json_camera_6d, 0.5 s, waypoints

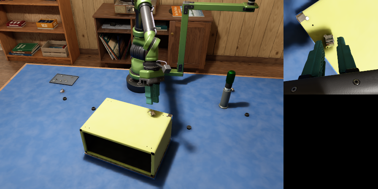R 43 23 961, 3 97 22, -70 18 -69, 24. Camera 814, -1 -79 -61
{"arm": {"position": [0.043, 0.023, 0.961], "rotation": [0.710, 0.136, -0.690, -0.703, 0.176, -0.689], "gripper": 0.024}}

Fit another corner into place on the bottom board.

{"arm": {"position": [0.044, 0.059, 0.975], "rotation": [0.728, 0.058, -0.683, -0.680, 0.186, -0.709], "gripper": 0.024}}
